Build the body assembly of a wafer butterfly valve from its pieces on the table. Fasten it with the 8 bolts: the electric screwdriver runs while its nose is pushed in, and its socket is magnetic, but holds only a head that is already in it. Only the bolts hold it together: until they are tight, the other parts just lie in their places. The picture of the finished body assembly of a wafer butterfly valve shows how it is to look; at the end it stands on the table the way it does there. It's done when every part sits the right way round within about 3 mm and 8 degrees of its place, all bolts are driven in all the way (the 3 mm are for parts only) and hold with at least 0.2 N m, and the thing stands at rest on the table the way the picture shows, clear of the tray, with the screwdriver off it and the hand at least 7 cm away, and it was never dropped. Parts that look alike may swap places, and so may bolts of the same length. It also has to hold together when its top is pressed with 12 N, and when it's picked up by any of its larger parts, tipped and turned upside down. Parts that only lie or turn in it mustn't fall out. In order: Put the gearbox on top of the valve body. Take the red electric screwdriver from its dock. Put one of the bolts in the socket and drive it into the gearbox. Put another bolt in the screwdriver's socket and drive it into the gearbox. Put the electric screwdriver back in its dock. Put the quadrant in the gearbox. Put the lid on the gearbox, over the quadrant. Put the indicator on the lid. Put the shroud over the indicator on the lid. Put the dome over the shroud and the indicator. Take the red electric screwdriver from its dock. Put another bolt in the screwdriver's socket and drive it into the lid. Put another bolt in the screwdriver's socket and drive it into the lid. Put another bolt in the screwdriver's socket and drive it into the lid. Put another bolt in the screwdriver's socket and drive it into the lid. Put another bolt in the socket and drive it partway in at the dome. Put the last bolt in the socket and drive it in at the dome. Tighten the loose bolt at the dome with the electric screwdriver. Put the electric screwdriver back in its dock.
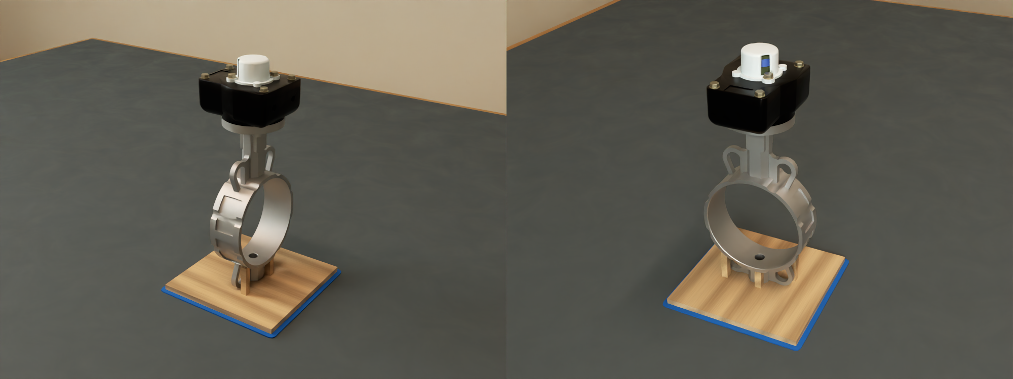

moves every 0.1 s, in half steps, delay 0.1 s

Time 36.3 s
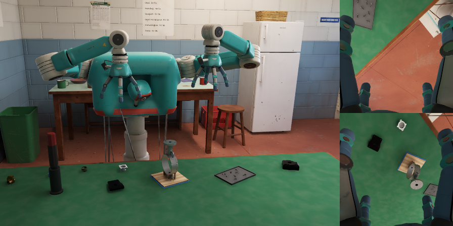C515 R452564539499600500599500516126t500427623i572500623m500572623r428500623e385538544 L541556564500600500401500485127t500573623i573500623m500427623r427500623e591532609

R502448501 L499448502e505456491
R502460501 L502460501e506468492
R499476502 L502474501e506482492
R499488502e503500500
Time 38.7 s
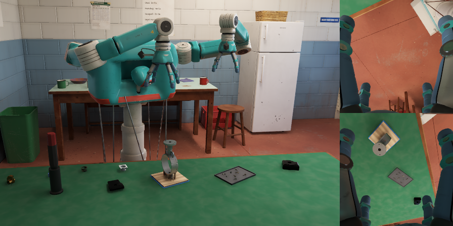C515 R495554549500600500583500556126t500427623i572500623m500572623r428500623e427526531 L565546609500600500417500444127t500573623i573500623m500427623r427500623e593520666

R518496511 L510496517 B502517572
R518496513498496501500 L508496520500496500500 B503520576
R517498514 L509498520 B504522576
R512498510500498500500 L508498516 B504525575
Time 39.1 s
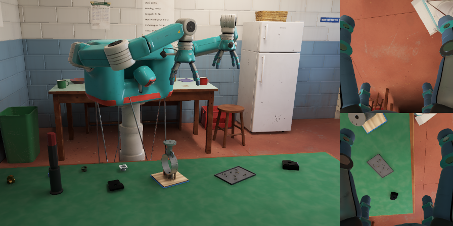C515 R517553563499600500566501575126t500427623i572500623m500572623r428500623e453525531 L569546639500600500434500425127t500573623i573500623m500427623r427500623e581519701

R507496508 L505496511 B504527575
R504496507 L506496507e492490512 B504530573
R505498507 L509498505 B504532572
R505498510 L507496507 B504535572
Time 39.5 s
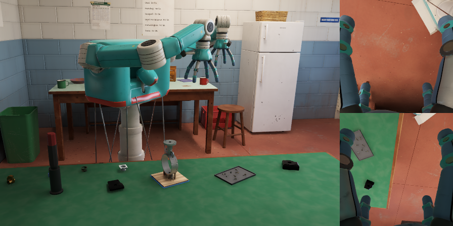C515 R537553585499600500541501591126t500427623i572500623m500572623r428500623e489525537 L565546673500600500459500409127t500573623i573500623m500427623r427500623e551517740

R502498508500502500500 L506498508 B504538568
R502496506 L508498504500502500500 B503541565
R502496504500502498500 L508496501 B503543563
R501496504500502498500 L508496503500502500500 B502546560
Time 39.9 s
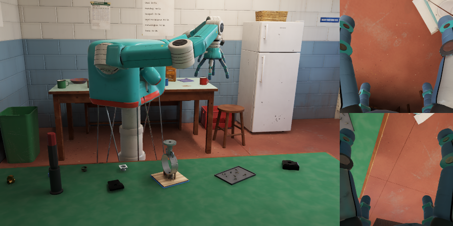C515 R548553604499600500520501598126t500427623i572500623m500572623r428500623e510525545 L557546697500600500480500402127t500573623i573500623m500427623r427500623e530517756

R499498504500502500500 L507498506500502500500 B502548559
R498498506500502500500 L505498506501502498500 B501551557
R501498504500502500500 L507496505501502498500 B501553554
R499496502500504500500 L507496505500504500500 B501556550
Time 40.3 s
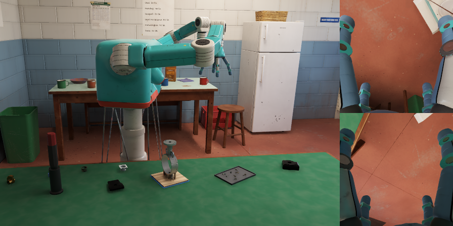C515 R555554626500600500498500600126t500427623i572500623m500572623r428500623e531525559 L543546718501600500501500400127t500573623i573500623m500427623r427500623e501517768

L510498503 B500558547
R497496501500502500500 L509498500500502500500 B499560544
R498496499500504500500 L509496501500504500500 B499563538
R499498497500504500500 L512496501500504500500 B499565533
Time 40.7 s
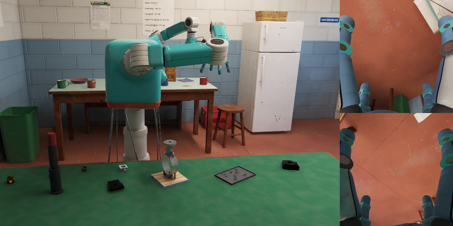C515 R557553644500600499481501598126t500427623i572500623m500572623r428500623e547524575 L529546733500600500519500402127t500573623i573500623m500427623r427500623e477518773

R502498494500504500500 L514498498500504500500 B499567528
R501498493500504500500 L514498496500504500500 B498568523
R499496492500506500500 L514496496500506500500 B498570517
R499496489 L511496497 B497571520
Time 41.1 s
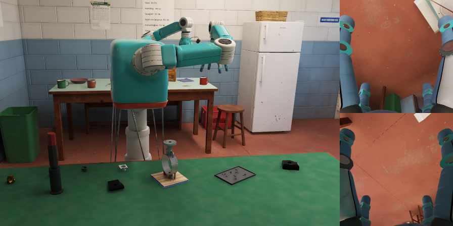C515 R558554654500600499474501596126t500427623i572500623m500572623r428500623e557525586 L523546740500600500526500403127t500573623i573500623m500427623r427500623e464519773

R493496502 L494494503 B498571531
R487496518501496499500 L475496513501496499500 B499571541
R485496524500494500500 L469498518501494499500 B502572531
R503498494500502500500 L510500499500502500500 B505574499
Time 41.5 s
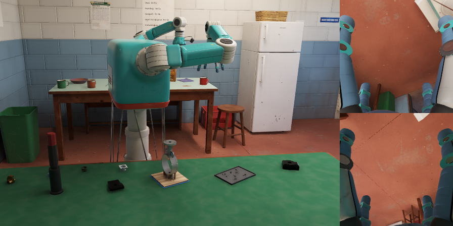C515 R553553664500600500464500593126t500427623i572500623m500572623r428500623e559525594 L510546746501600501536500407127t500573623i573500623m500427623r427500623e451519772

R521500457500512500500 L555496475500512500500
R517498454500514500500 L555494471501512501500
R499496490500504500500 L509496494501504501500
R482494527500492500500 L462498519499494499500
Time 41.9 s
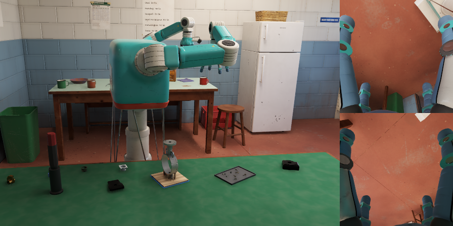C515 R557554653500600500475500597126t500427623i572500623m500572623r428500623e559525586 L522546740499600501525501403127t500573623i573500623m500427623r427500623e463521772

R483494528 L460498517499492499500
R499498501500500500500 L497498500500498500500
R519500470500508500500 L544498483500508500500
R521498460500510500500 L553496478500512500500
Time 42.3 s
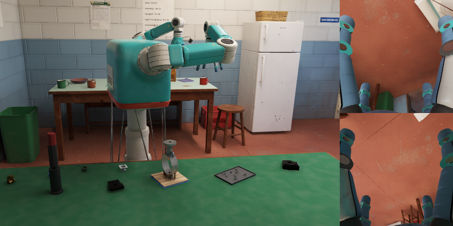C515 R554554662500600499466501594126t500427623i572500623m500572623r428500623e561525596 L513546745500600500534500406127t500573623i573500623m500427623r427500623e450520772

R504494475 L525494483
R489496511500496500500 L479494507501496499500
R493494504499500499500 L490498504499500499500 B501500500
R500496492499504499500 L510500496 B504501491
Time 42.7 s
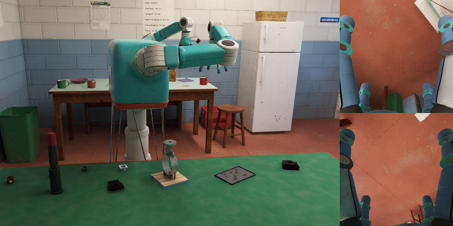C515 R555553655500600499473501596126t500427623i572500623m500572623r428500623e559526586 L520546741501600501526500404127t500573623i573500623m500427623r427500623e464522772

R507500479501504501500 L526498483501506501500 B514501487
R510500484501504501500 L517498489 B527501490
R508500500 L515504504499502501500 B531500485
R506498497500502500500 L511500500 B523500485
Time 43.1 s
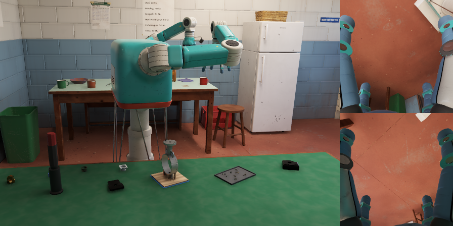C515 R562553654500600500476500597126t500427623i572500623m500572623r428500623e565526586 L530546741500600500523500403127t500573623i573500623m500427623r427500623e471523773

R496494490 L499494490 B510500485
B503499489
L484494499 B501498490
R503500503 L501500501 B501498483
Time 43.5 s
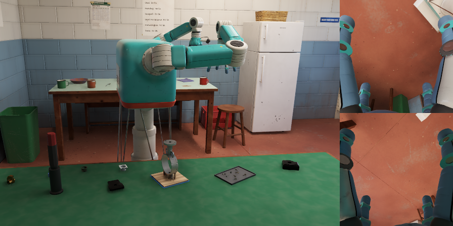C515 R566553650500600500480500598126t500427623i572500623m500572623r428500623e569526584 L538546739500600500519500402127t500573623i573500623m500427623r427500623e482523774

R510502490499502501500 L514500491500502500500 B500498476
R503498479500504500500 L518496484500504500500 B500497470
R497496476500506500500 L513494482500506500500 B500496465
R498496477500506500500 L515496482500506500500 B500494460
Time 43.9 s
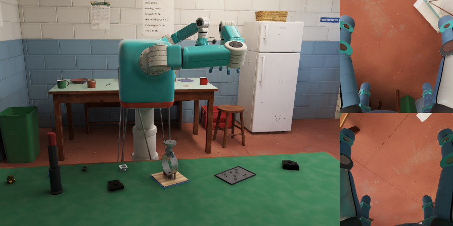C515 R569553641500600500490500599126t500427623i572500623m500572623r428500623e566527576 L549546732500600500510500400127t500573623i573500623m500427623r427500623e495524773

R503498477500504500500 L519500479500506500500 B500493454
R502498474500504500500 L521498476500506500500 B500492447
R498498474500506500500 L515496474 B500490444
R496496476500506500500 L509496478501504498500 B500488440
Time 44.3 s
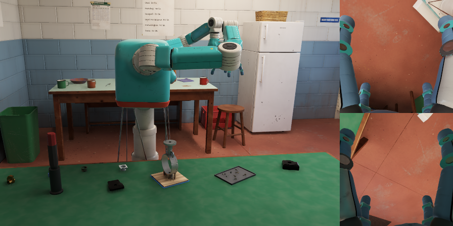C515 R569554623500600500508500600126t500427623i572500623m500572623r428500623e558528560 L566546716500600500491500400127t500573623i573500623m500427623r427500623e519524765

R496496479 L509498480501504498500 B500486436
R496496478500504500500 L509498478500504500500 B500484432
R496498476500504500500 L507496475500504500500 B501482427
R494498476500504500500 L503496475500504500500 B502479424
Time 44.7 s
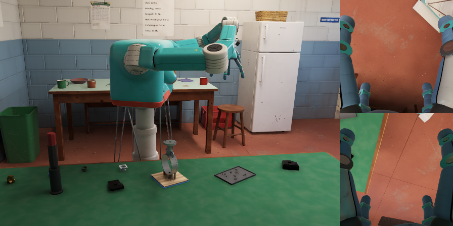C515 R564553601500600500531500595126t500427623i572500623m500572623r428500623e542529542 L582546692500600500469500405127t500573623i573500623m500427623r427500623e547525751

R492496479 L504498476500504500500 B503477424
R492496483500502500500 L501498482 B504475421
R493496486 L495496483 B504472422
R495498489 L494496487 B505469428
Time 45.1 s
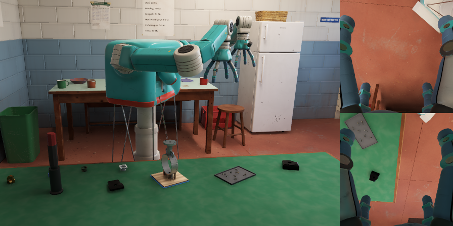C515 R552553576500600500556500583126t500427623i572500623m500572623r428500623e515529525 L595546658500600500444500417127t500573623i573500623m500427623r427500623e577525726

R498498496 L492498498 B505466429
R496496496 L492498500500498500500 B505463430
R496498494500498500500 L492498499 B504460434
R497498494500496500500 L490496499500498500500 B503457436
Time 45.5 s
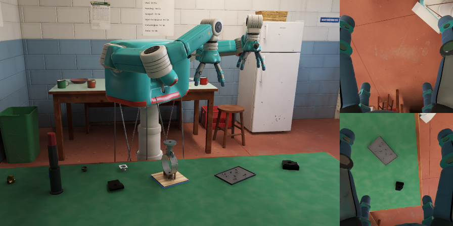C515 R534553553500600500577500564126t500427623i572500623m500572623r428500623e480530515 L598546620500600500423500437127t500573623i573500623m500427623r427500623e606525685

R497496497 L490496502 B503454439
R497496497498498501500 L492496502500498500500 B503451440
R494498496 L492498501500496500500 B502449442
R494498496500498500500 L491498499 B502446444
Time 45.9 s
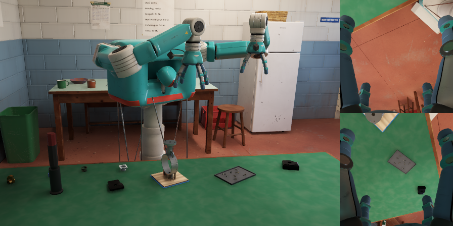C515 R515554540499600499589501545126t500427623i572500623m500572623r428500623e454530516 L593546591500600500411500455127t500573623i573500623m500427623r427500623e617525651

R495496498 L490496503 B502444447
R496496497500498500500 L493496504500498500500 B501441450
R496498498500496500500 L494498506500496500500 B501438454
R499496498500496500500 L494498509 B500436459
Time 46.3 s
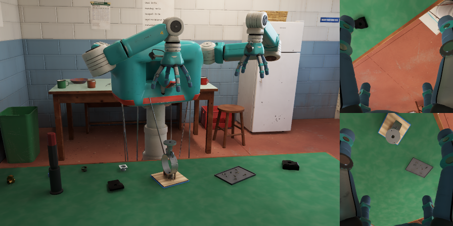C515 R497554531500600500596500527126t500427623i572500623m500572623r428500623e432530522 L583546566500600500404500473127t500573623i573500623m500427623r427500623e621525619

R502496499500496500500 L496496511500496500500 B500433463
R503496500500496500500 L498496513 B500431468
R503498500500496500500 L501498513499496501500 B499429472
R506498500500496500500 L501498513499496501500 B498427477
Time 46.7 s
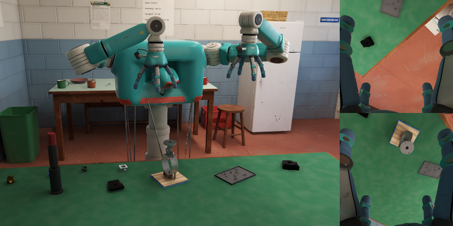C515 R483553527500600500599500514126t500427623i572500623m500572623r428500623e417530529 L573546550500600500401500487127t500573623i573500623m500427623r427500623e620525595

R507496501500496500500 L502496515500496500500 B498425484
R510496501500496500500 L505496515500494500500 B498423490
R512498502500494500500 L509496518500494500500 B497422495
R513496503499494502500 L508496519500494500500 B497421501
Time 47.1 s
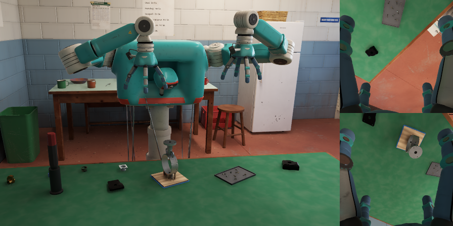C515 R477554525500600500600500508126t500427623i572500623m500572623r428500623e412530533 L568546543500600500400500492127t500573623i573500623m500427623r427500623e619524585

R512494507499496502500 L508496522 B496421491
R485494508500504500500 L489498498500504500500 B495424469
R466500500501508498500 L472498474500508500500
L481498479
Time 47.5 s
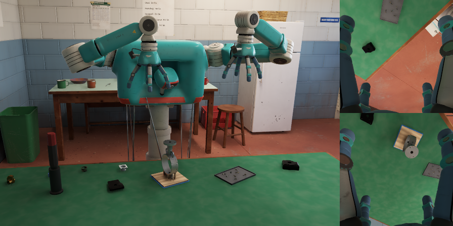C515 R474553527500600500600500507126t500427623i572500623m500572623r428500623e409530535 L565546544500600500400500494127t500573623i573500623m500427623r427500623e618524583

R513498500500498500500 L513496510500498500500
R546494501499488502500 L541496536500490500500
R548494505499486502500 L540496544497486500500
R505494509497500500500 L503496515499498502500
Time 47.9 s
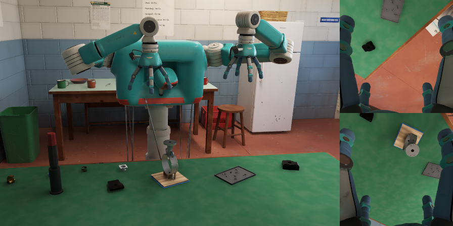C515 R484554526499600500599501517126t500427623i572500623m500572623r428500623e415529531 L573546552500600500401500484127t500573623i573500623m500427623r427500623e621524592

R460500498500510497500 L467496467501510498500
R461502491501510498500 L467500458503512497500
R498498496502502501500 L499498492500502500500
R540492506499492502500 L536496533499490502500
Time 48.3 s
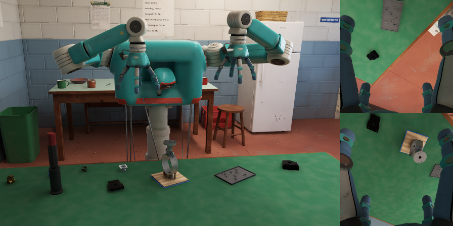C515 R470554526500600500600500503126t500427623i572500623m500572623r428500623e406530537 L561546539501600500400501498127t500573623i573500623m500427623r427500623e616524579

R501494513497500500500 L501496508500502500500 B499500497
R460496511498512499500 L466498475500514500500
R427504486502518497500 L436498442501518498500
R486506495503504500500 L488498482500502497500
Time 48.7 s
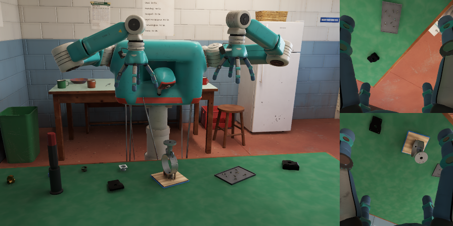C515 R464554526500600500600500500126t500427623i572500623m500572623r428500623e402530537 L556547537500600501400500501127t500573623i573500623m500427623r427500623e613525576

R556486522498492503500 L555496540497492501500
R549490514498490503500 L547494542499492502500
R508502488 L505496506500496500500
L497502491
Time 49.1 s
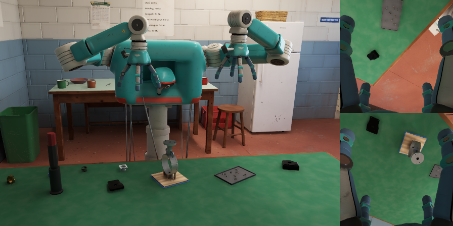C515 R470553529499600499600501503126t500427623i572500623m500572623r428500623e405529538 L562546542500600499400500498127t500573623i573500623m500427623r427500623e614524579

hold
R505490513498500499500 L504494512
R494494508 L494494505
R492500497 L492498494
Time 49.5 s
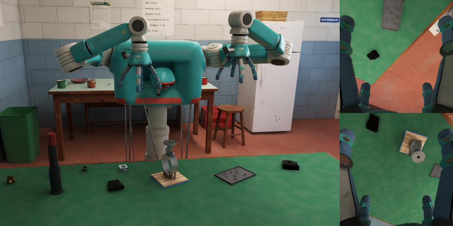C515 R471553528499600500600501504126t500427623i572500623m500572623r428500623e406529537 L563546542500600499400500497127t500573623i573500623m500427623r427500623e615524580

hold
hold
L499494504500502500500
L499496502
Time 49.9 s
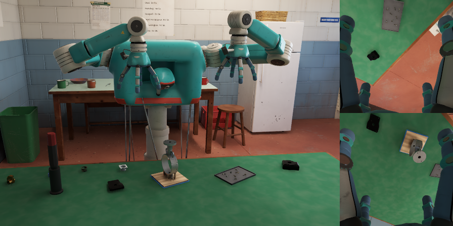C515 R471554527500600500600500503126t500427623i572500623m500572623r428500623e405530537 L562546541500600500400500497127t500573623i573500623m500427623r427500623e615525579

hold
hold
hold
hold
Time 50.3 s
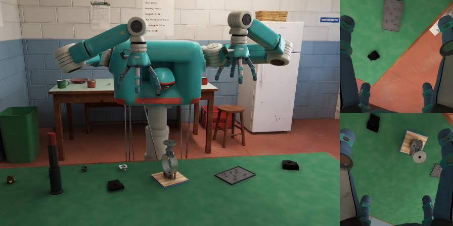C515 R471554527500600500600500503126t500427623i572500623m500572623r428500623e405530537 L562547540500600500400500498127t500573623i573500623m500427623r427500623e615525579

hold
hold
hold
hold
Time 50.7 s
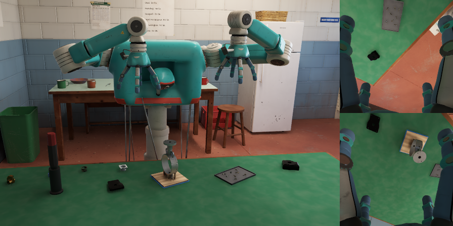C515 R471554527500600500600500503126t500427623i572500623m500572623r428500623e405530537 L562547540500600500400500498127t500573623i573500623m500427623r427500623e615525579

hold
hold
hold
hold
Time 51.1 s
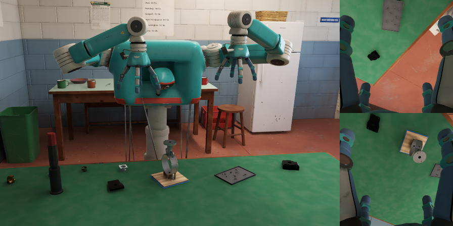C515 R471554527500600500600500503126t500427623i572500623m500572623r428500623e405530537 L562546540500600500400500498127t500573623i573500623m500427623r427500623e615525579

hold
hold
hold
hold
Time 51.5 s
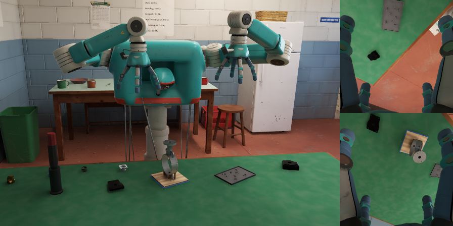C515 R471554527500600500600500503126t500427623i572500623m500572623r428500623e405530537 L562546540500600500400500498127t500573623i573500623m500427623r427500623e615525579

hold
hold
hold
hold
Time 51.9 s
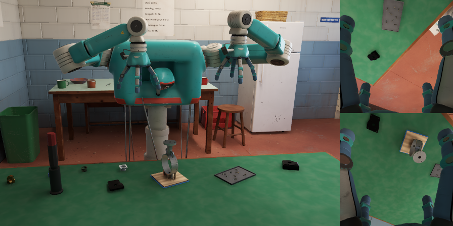C515 R471554527500600500600500503126t500427623i572500623m500572623r428500623e405530537 L562546540500600500400500498127t500573623i573500623m500427623r427500623e615525579

hold
hold
hold
hold
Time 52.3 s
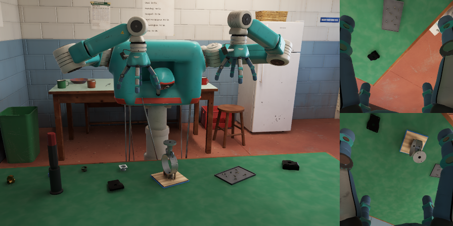C515 R471554527500600500600500503126t500427623i572500623m500572623r428500623e405530537 L562546540500600500400500498127t500573623i573500623m500427623r427500623e615525579

hold
hold
hold
hold
